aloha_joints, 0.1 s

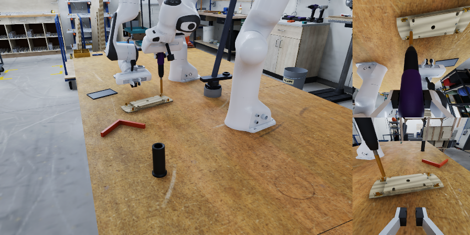R joints -1 26 8 147 92 71 8, 401 -134 76, -4 96 -26, 100 4 -1, 14. L joints 32 -19 28 157 61 23 -78, 301 -7 244, 5 -48 -87, 100 9 1, 34. Camera 692 1173 509, -33 -84 -44, -93 37 0
[0.551, -0.330, 0.492, 2.744, 1.061, 0.403, -1.360, 0.43, -0.015, 0.448, 0.147, 2.568, 1.609, 1.240, 0.138, 0.17]

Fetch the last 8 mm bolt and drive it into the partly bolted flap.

[0.601, -0.385, 0.496, 2.821, 1.129, 0.395, -1.381, 0.00, -0.015, 0.447, 0.147, 2.568, 1.610, 1.239, 0.137, 0.17]
